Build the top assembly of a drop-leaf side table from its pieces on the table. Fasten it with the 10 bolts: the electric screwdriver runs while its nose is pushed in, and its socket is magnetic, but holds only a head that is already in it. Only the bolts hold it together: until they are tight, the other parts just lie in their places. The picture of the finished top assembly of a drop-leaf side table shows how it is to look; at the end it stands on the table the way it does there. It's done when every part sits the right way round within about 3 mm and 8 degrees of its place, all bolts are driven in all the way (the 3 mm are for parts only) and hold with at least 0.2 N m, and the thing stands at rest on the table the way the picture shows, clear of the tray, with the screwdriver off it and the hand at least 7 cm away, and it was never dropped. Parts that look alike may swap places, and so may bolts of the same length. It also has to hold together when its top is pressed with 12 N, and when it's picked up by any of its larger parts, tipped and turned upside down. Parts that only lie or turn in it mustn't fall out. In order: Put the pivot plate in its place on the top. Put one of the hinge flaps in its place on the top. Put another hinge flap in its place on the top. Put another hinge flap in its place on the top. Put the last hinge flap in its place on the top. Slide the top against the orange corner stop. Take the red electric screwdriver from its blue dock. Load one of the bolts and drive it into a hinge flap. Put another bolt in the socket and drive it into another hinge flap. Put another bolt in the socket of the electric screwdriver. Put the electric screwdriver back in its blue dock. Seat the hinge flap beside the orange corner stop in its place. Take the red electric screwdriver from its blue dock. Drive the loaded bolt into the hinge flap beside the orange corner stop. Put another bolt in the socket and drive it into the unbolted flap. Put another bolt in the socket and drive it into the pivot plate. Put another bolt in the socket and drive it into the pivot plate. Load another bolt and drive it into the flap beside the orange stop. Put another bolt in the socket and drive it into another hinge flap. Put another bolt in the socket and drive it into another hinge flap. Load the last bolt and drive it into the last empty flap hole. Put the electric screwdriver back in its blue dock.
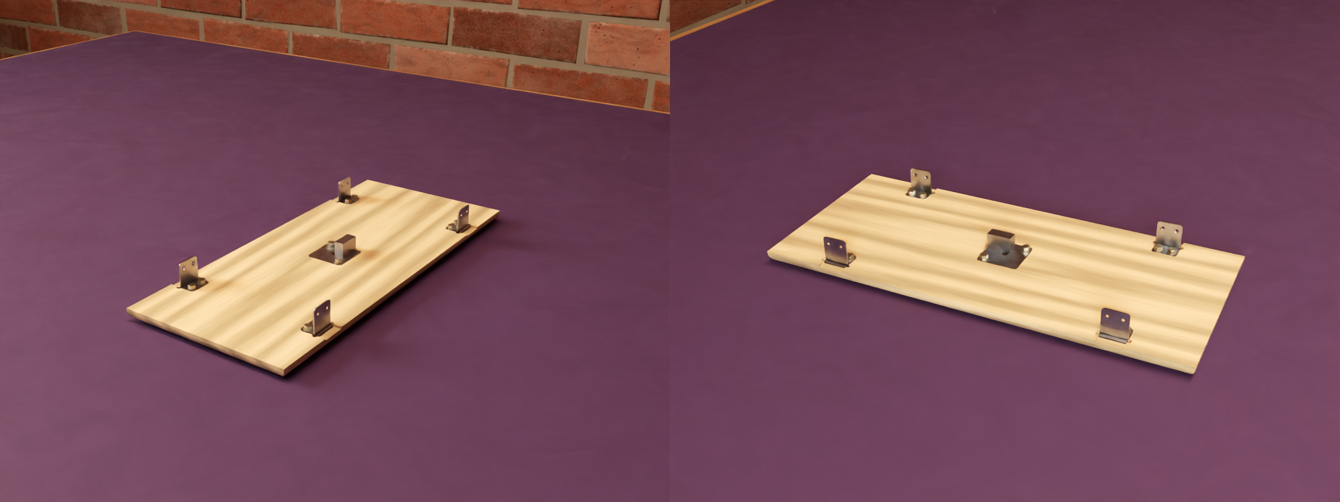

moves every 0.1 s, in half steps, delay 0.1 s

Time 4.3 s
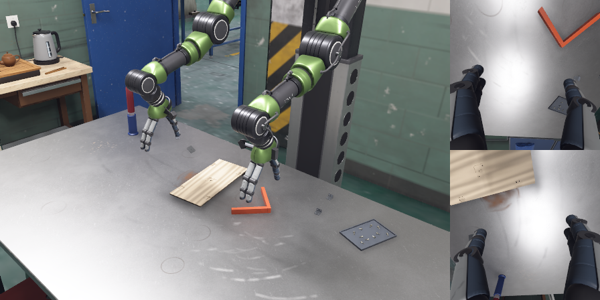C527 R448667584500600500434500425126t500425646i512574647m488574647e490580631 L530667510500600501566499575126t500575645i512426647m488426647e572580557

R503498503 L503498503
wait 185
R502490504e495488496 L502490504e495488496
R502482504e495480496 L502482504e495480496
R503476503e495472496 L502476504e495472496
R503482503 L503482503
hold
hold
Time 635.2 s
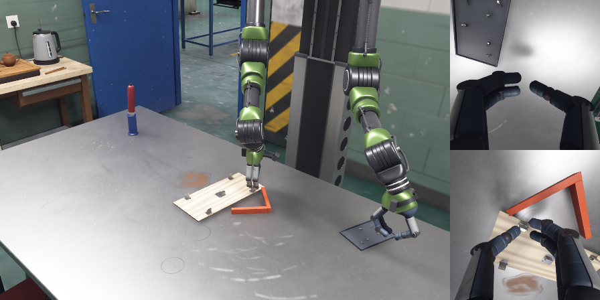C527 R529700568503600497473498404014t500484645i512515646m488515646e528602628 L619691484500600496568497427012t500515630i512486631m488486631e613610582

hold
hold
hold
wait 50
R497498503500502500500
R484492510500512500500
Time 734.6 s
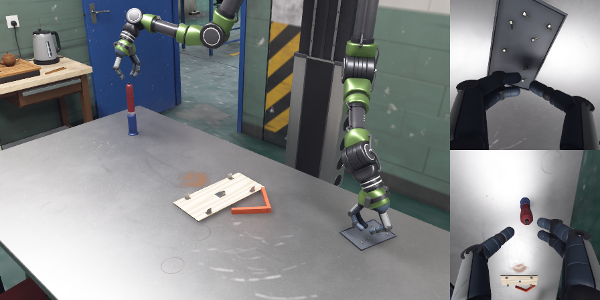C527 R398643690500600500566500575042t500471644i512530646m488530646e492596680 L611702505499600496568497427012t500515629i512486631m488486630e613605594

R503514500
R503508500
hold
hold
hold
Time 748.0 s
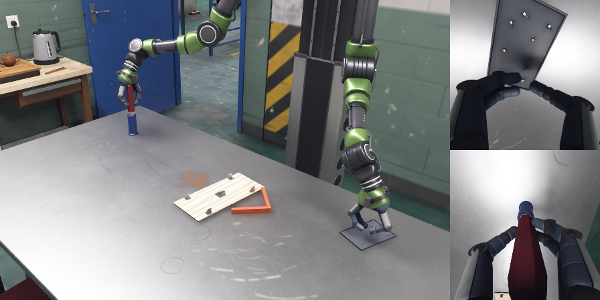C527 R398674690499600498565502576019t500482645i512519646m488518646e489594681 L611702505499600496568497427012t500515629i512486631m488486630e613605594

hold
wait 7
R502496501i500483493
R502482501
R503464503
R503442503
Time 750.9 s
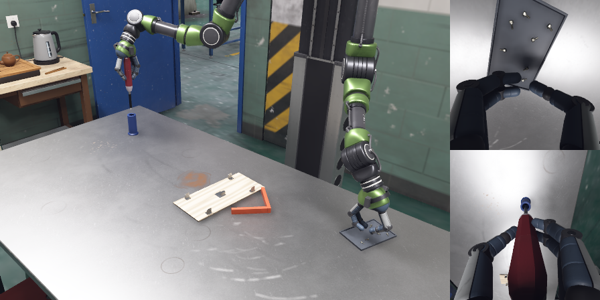C527 R398645691499600498565502576019t500482645i512519646m488518646e492596680 L611702505499600496568497427012t500515629i512486631m488486630e613605594

hold
hold
hold
hold
Rt500519492
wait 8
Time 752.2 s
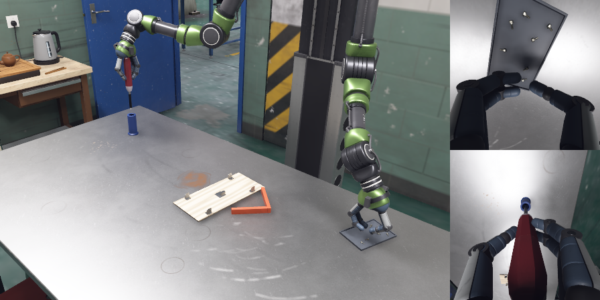C527 R398645691499600498565502576019t500482645i512519646m488518646e492596680 L611702505499600496568497427012t500515629i512486631m488486630e613605594

hold
hold
hold
hold
hold
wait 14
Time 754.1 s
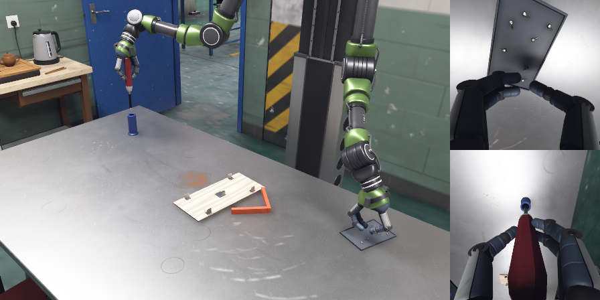C527 R398645691499600498565502576019t500482645i512519646m488518646e492596680 L611702505499600496568497427012t500515629i512486631m488486630e613605594

hold
hold
hold
hold
hold
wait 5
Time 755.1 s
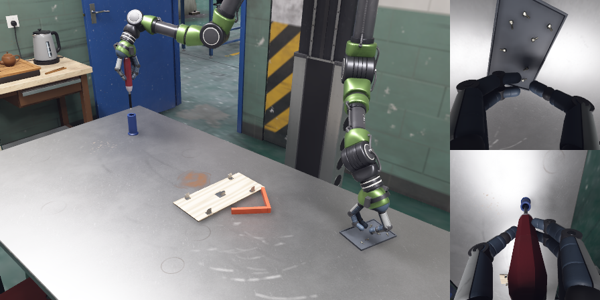C527 R398645691499600498565502576019t500482645i512519646m488518646e492596680 L611702505499600496568497427012t500515629i512486631m488486630e613605594

hold
hold
hold
hold
hold
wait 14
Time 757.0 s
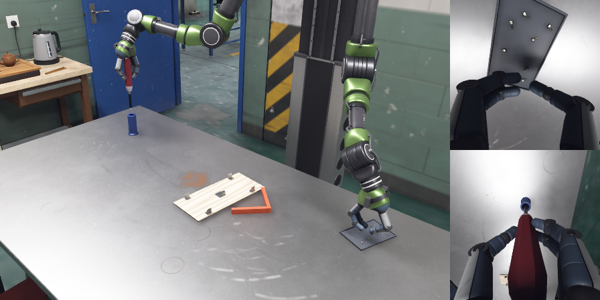C527 R398645691499600498565502576019t500482645i512519646m488518646e492596680 L611702505499600496568497427012t500515629i512486631m488486630e613605594

hold
Rm500484494
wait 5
Rt500518493
hold
hold
Rt500519492
hold
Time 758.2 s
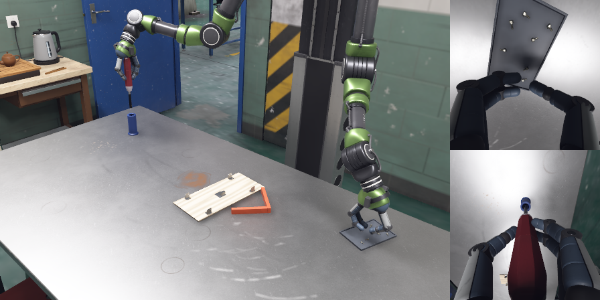C527 R398645691499600498565502576019t500482645i512519646m488518646e492596680 L611702505499600496568497427012t500515629i512486631m488486630e613605594

hold
hold
hold
hold
hold
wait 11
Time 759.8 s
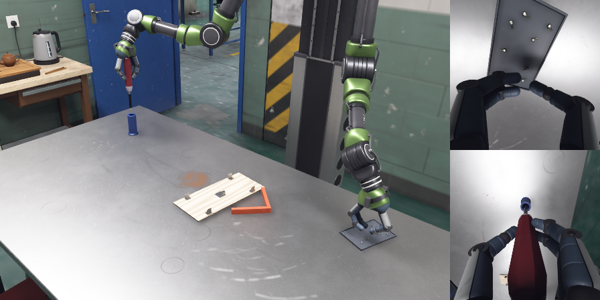C527 R398645691499600498565502576019t500482645i512519646m488518646e492596680 L611702505499600496568497427012t500515629i512486631m488486630e613605594

hold
hold
hold
hold
hold
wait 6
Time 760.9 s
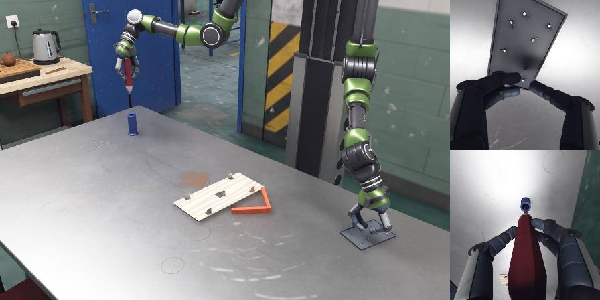C527 R398645691499600498565502576019t500482645i512519646m488518646e492596680 L611702505499600496568497427012t500515629i512486631m488486630e613605594

hold
hold
hold
hold
hold
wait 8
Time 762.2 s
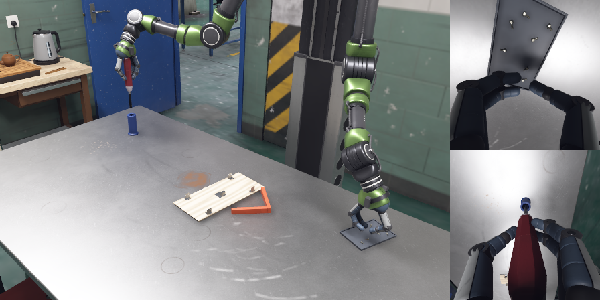C527 R398645691499600498565502576019t500482645i512519646m488518646e492596680 L611702505499600496568497427012t500515629i512486631m488486630e613605594

hold
hold
hold
hold
hold
hold
hold
Rt500518493
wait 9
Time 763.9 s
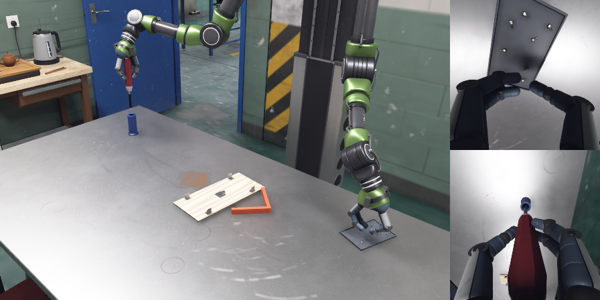C527 R398645691499600498565502576019t500482645i512519646m488518646e492596680 L611702505499600496568497427012t500515629i512486631m488486630e613605594

hold
hold
hold
hold
hold
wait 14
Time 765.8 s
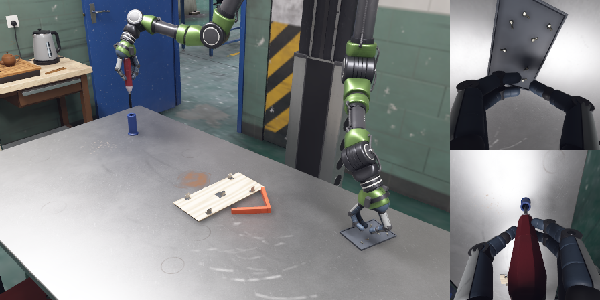C527 R398645691499600498565502576019t500482645i512519646m488518646e492596680 L611702505499600496568497427012t500515629i512486631m488486630e613605594

hold
hold
hold
hold
hold
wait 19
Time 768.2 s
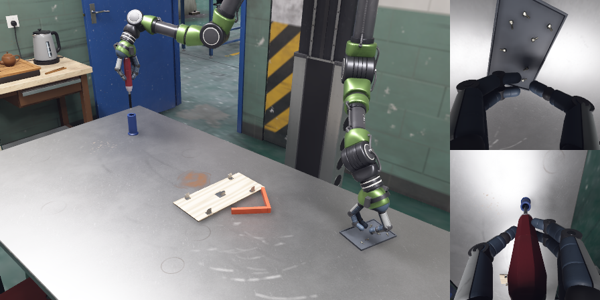C527 R398645691499600498565502576019t500482645i512519646m488518646e492596680 L611702505499600496568497427012t500515629i512486631m488486630e613605594

hold
hold
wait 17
Ri500482492
hold
hold
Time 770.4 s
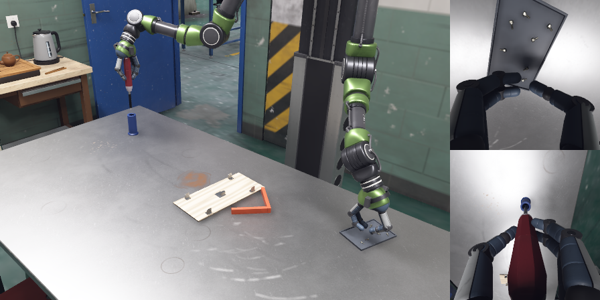C527 R398645691499600498565502576019t500482645i512518646m488518646e492596680 L611702505499600496568497427012t500515629i512486631m488486630e613605594

hold
R506492500 L503504500
R507488498 L503514500
R515484492500496500500 L503524500
R527484478500490500500 L503530500
R545490462500482500500 L503528500
R564494444502476501500 L501524498
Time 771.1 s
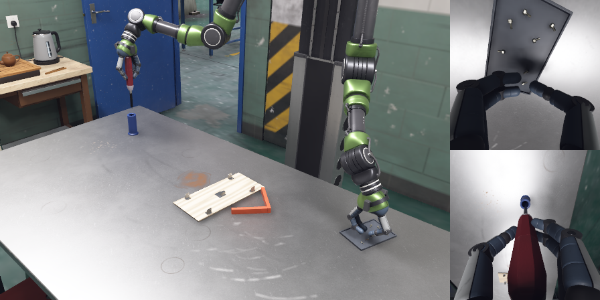C527 R400643689499600498563502578019t500482645i512518646m488518646e493596680 L611706505499600496568497427012t500515629i512486631m488486630e613605592

R584502429500468500500 L503516500
R594506420500464500500 L503510500
R600510414500462500500
R601512413500462500500
R601510410500462500500
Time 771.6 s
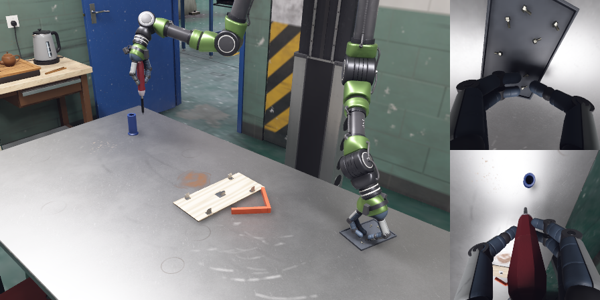C527 R416644674499600499544501590019t500482645i512518646m488518646e506601674 L611709505499600496568497427012t500515629i512486631m488486630e612605590

R599510408498460499500
R596510409498460499500
R598512410498460499500
R598512413500462500500
R599512411500462500500
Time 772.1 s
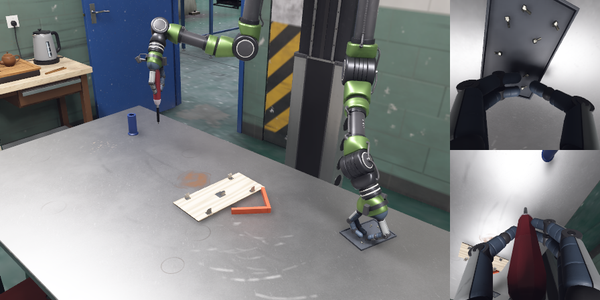C527 R436647656499600499518501598019t500482645i512518646m488517646e523605669 L611709505499600496568497427012t500515629i512486631m488486630e612605589

R601512410500462500500
R601512410498460499500
R599512411498460499500
R600512414498460499500i500482493
R598512416498460499500
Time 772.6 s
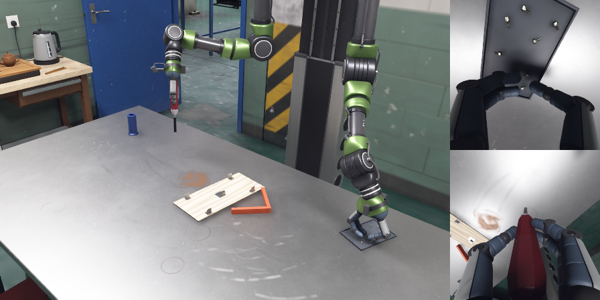C527 R455650638500600499491501600019t500482645i512518646m488517646e537605669 L611709505499600496568497427012t500515629i512486631m488486630e612605589

R598510416498462499500
R598510416498462499500
R598512413500462500500
R599514411500460500500
R601514410498460499500
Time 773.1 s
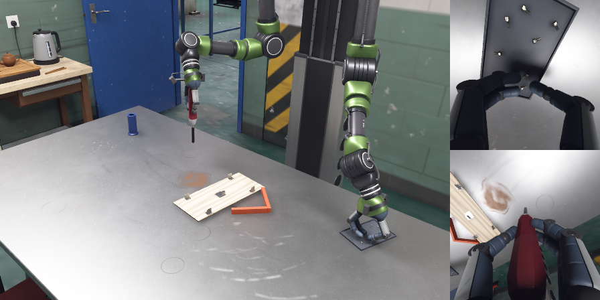C527 R475653621500600500465500594019t500482645i512518646m488517646e546603675 L611709505499600496568497427012t500515629i512486631m488486630e612605589

R601514410498460499500
R601514410498462499500
R599514411498462499500
R601512413497462500500
R601512413498460499500
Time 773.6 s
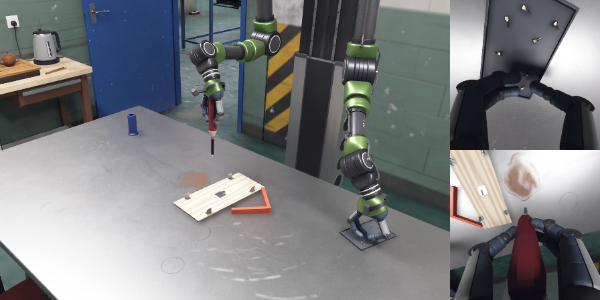C527 R495656603500600500441499581019t500482645i512518646m488517646e543603681 L611709505499600496568497427012t500515629i512486631m488486630e612605589

R602512411498460499500
R601512410498460499500
R601512410498462499500
R598512413497462497500
R593514416497464497500
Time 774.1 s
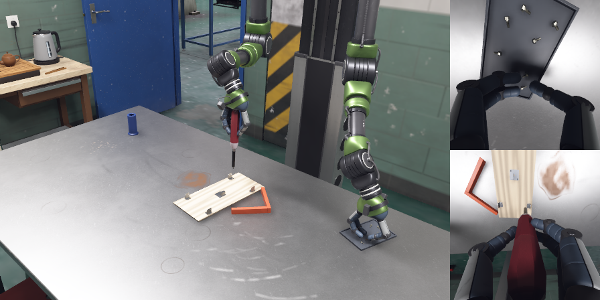C527 R514659585499600500422499562019t500482645i512518646m488517646e535604677 L611709505499600496568497427012t500515629i512486631m488486630e612605589

R582516425498468499500
R566520438498474499500
R548524456500482497500
R528524474
R513520488498494499500
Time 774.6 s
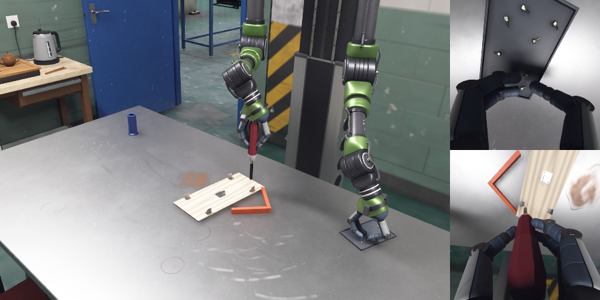C527 R529664572500600500411500546019t500482645i512518646m488517646e530605666 L611709505499600496568497427012t500515629i512486631m488486630e612605589

hold
R502506501
hold
hold
hold
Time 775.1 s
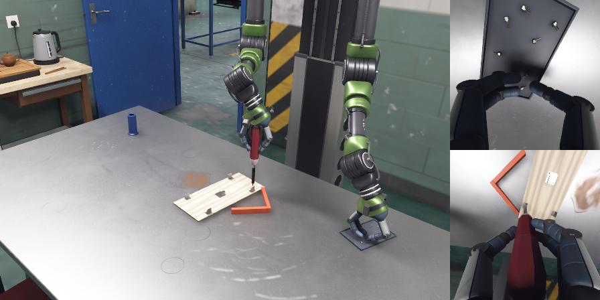C527 R530666571500600500410500544019t500482645i512518646m488517646e530605664 L611709505499600496568497427012t500515629i512486631m488486630e612605590

hold
hold
hold
hold
hold
hold
hold
Ri500483493
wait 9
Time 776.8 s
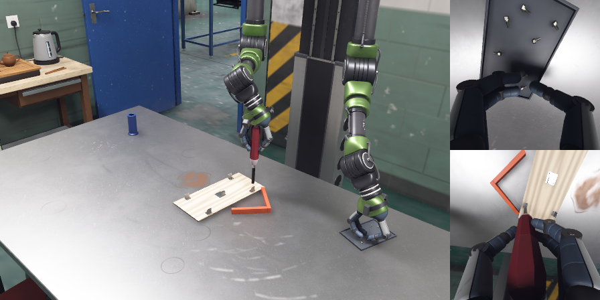C527 R529666571500600500410500544019t500482645i512518646m488517646e530605664 L611709505499600496568497427012t500515629i512486631m488486630e612605589

hold
hold
hold
hold
hold
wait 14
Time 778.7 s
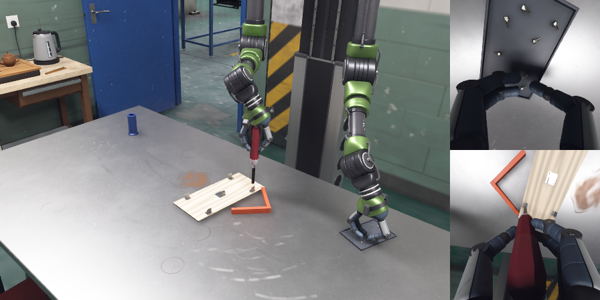C527 R529666571500600500410500544019t500482645i512518646m488517646e530605664 L611709505499600496568497427012t500515629i512486631m488486630e612605589

hold
hold
hold
hold
hold
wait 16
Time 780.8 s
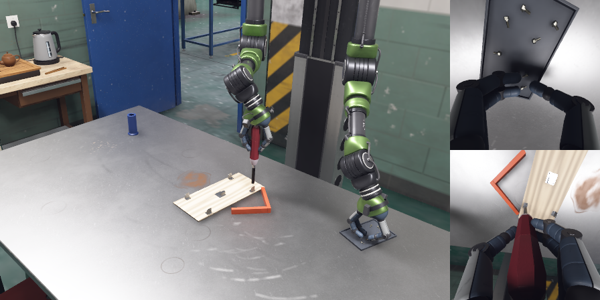C527 R529666571500600500410500544019t500482645i512518646m488517646e530605664 L611709505499600496568497427012t500515629i512486631m488486630e612605589

R500502503 L500502503
R499514504 L499510504500498500500
R499520504 L499514504
R499520504 L500516503
R500514503 L500514503
R500508503 L500512503
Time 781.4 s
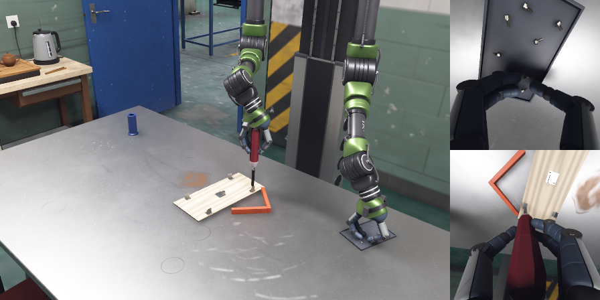C527 R529669571500600500410500544019t500482645i512518646m488517646e530605664 L611711505499600496568498427012t500515629i512486631m488486630e612605588

R502504501 L500508503
hold
Rm500484493
hold
hold
Lt500501502
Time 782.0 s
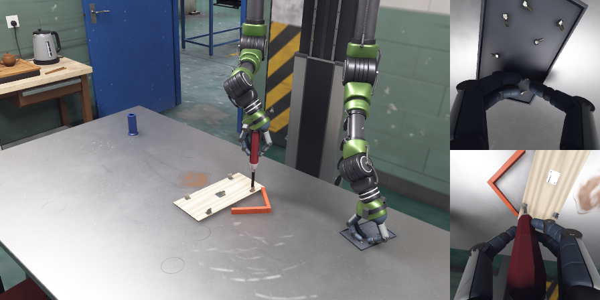C527 R529671571500600500410500544019t500482645i512518646m488517646e530605663 L611712505500600496569497427011t500515628i512486630m488486630e612604587

Li500499501
hold
hold
hold
Lt500502502
L499506504t500502503
hold
hold
Li500499501
Lt500503503
hold
Li500499501
hold
Ri500483494 Lt500503503
hold
hold
Rt500519492
hold
Lt500504503
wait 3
R502498501
R502502501
hold
R500502503 Lt500504504
R499500502
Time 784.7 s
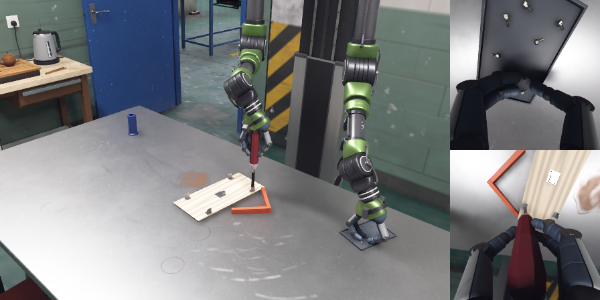C527 R529671571500600500410500544019t500482645i512518646m488517646e530605663 L611712505500600496569497427012t500515629i512486631m488486630e612605587

R500500500
hold
R501500498 Lt500504503
R503500500i500483493
hold
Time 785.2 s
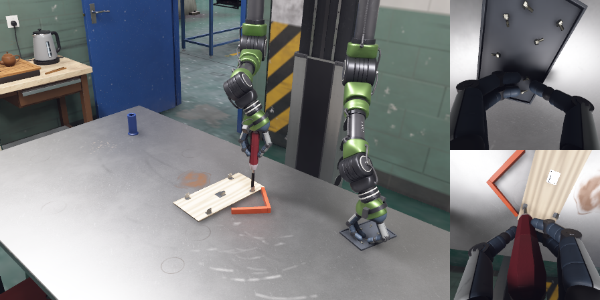C527 R529672571500600499410500544019t500482645i512518646m488517646e530605663 L611712505500600495569497427012t500515630i512486631m488486630e612605587

R503498503
R502498504
R499498504 Li500500499
R497500503
R497500500
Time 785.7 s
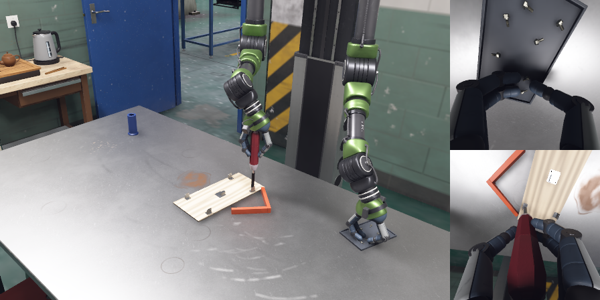C527 R529672572500600499410500544019t500482645i512518646m488517646e530605663 L611712505500600496569497427012t500515630i512486631m488486630e612605587

R498500499
R501498496m500485494
R504498495
R506498500
R506498502
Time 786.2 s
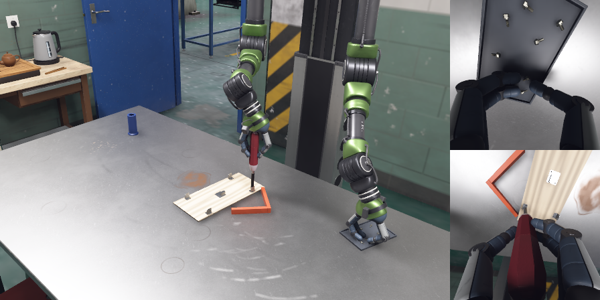C527 R529672571500600499410500544019t500482645i512518646m488517646e530605663 L611712505500600495569497427012t500515630i512486630m488486630e612605587

R505498504
R500498503
hold
hold
Lt500505503
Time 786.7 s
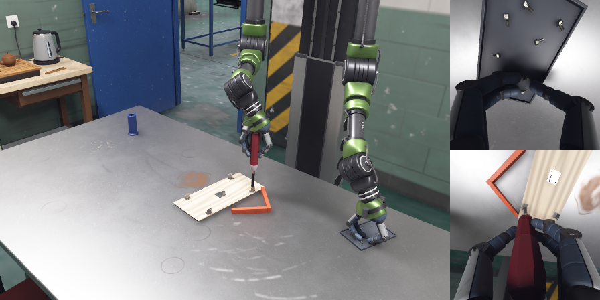C527 R529672572500600499410500544019t500482645i512518646m488517646e530605663 L611712505500600495569497427012t500515630i512486630m488486630e612605587

hold
hold
R500498500
Lt500504503
hold
hold
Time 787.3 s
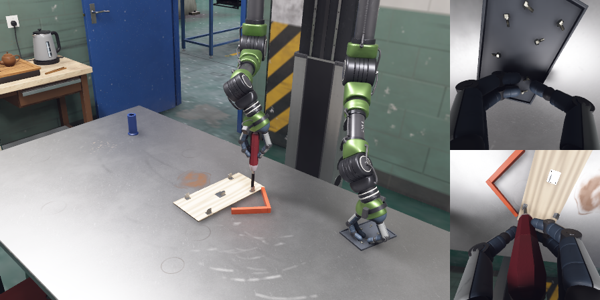C527 R529672572500600499410500544019t500482645i512518646m488517646e530605663 L611712505500600495569497427012t500515629i512486630m488486630e612605587

hold
R502498501
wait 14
Lt500504504
hold
hold
hold
hold
hold
hold
Lt500496501i500504500m500505500
Lt500495500
Lt500495500i500504500
Lt500495500i500505500m500505500
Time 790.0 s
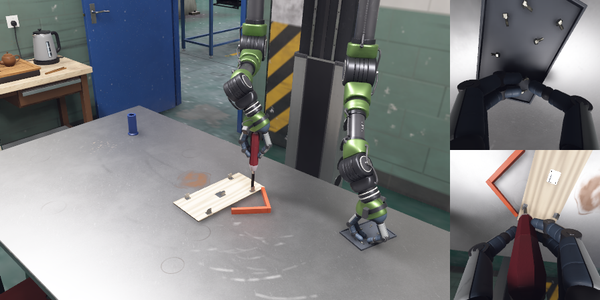C527 R529673572500600499410500544019t500482645i512518646m488517646e530605663 L611712505500600495569497427006t500512629i512488630m488489630e612605587

Lt500496501m500505500
Lt500497501i500504500
Lt500498501i500504501m500503500
Li500501500m500501499
Lt500498499i500502499m500503498
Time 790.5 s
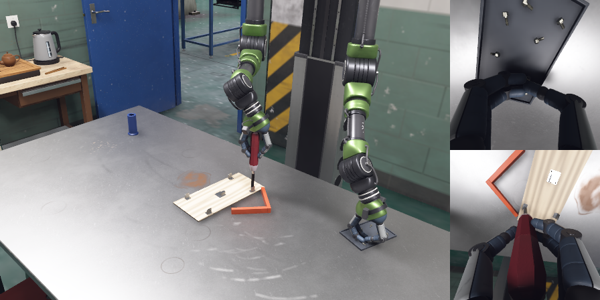C527 R529673571500600500410500544019t500482645i512518646m488517646e530605663 L611712505500600496568497427000t500506628i512494630m488495630e612605587

Lt500496498i500503499m500504498
hold
Li500502499
hold
hold
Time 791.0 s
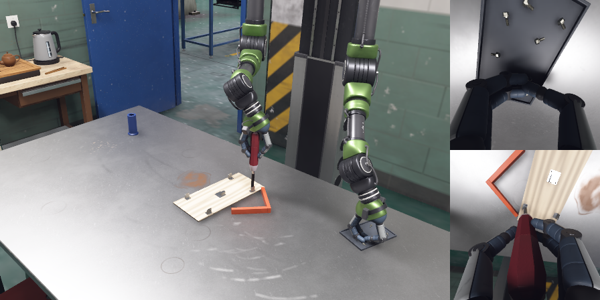C527 R529673571500600500410500544019t500482645i512518646m488517646e530605663 L611712505499600496568497427000t500504627i512495629m488496630e612605587

L502500504
L502496504
L502488504
L502482504
L500474503i500503499
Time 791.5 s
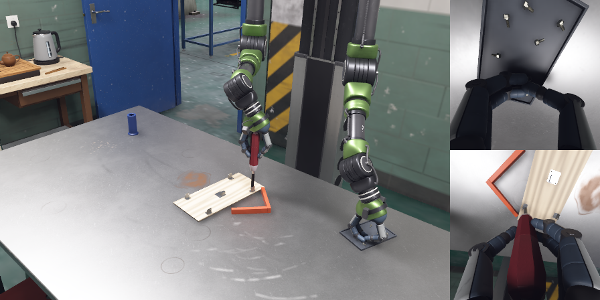C527 R529673571500600500410500544019t500482645i512518646m488517646e530605663 L611712505499600496568498427000t500504627i512495629m488496630e612605587

L502470504
L500470503
hold
Lt500499500i500501499
Lm500502499
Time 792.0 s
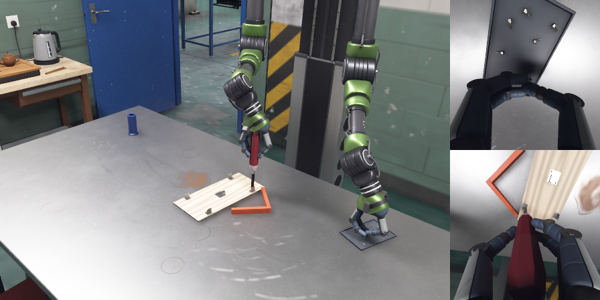C527 R529673571500600500410500544019t500482645i512518646m488517646e530605663 L611707505499600496569498427000t500504627i512496629m488496630e613605591

hold
hold
Li500501500
hold
hold
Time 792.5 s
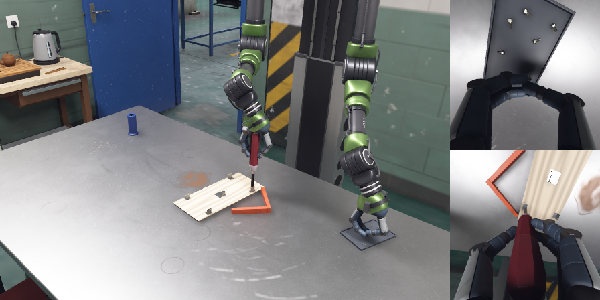C527 R529673571500600500410500544019t500482645i512518646m488517646e530605663 L611707505499600496568498427000t500504628i512496630m488496630e613605591

hold
hold
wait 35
R500502503
R499504502
R500508503
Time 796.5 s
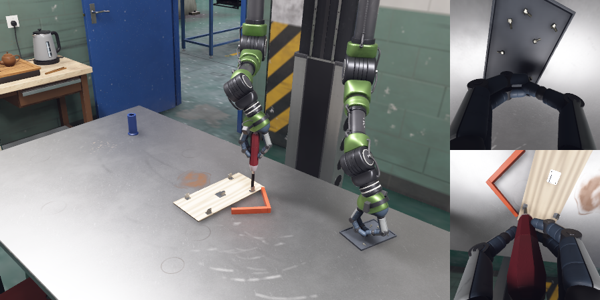C527 R529673571500600500410500544019t500482645i512518646m488517646e530605663 L611707505499600496568498427000t500504628i512496630m488496630e613605591

R500512503
hold
R500510503
hold
R502508504
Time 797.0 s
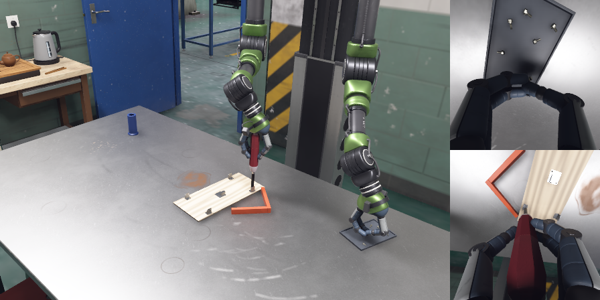C527 R529674571500600500410500544019t500482645i512518646m488517645e530605663 L611707505499600496568498427000t500504628i512496630m488496630e613605591

R500508506
hold
R500510506
hold
R500510503
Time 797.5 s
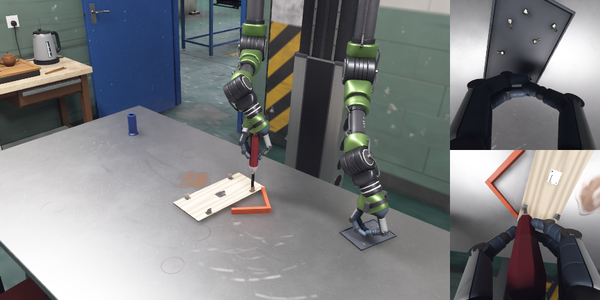C527 R529674571500600500410500544019t500482645i512518646m488517645e530605663 L611707505499600496568498427000t500504628i512496630m488496630e613605591

hold
R500510503
hold
R499512504
hold
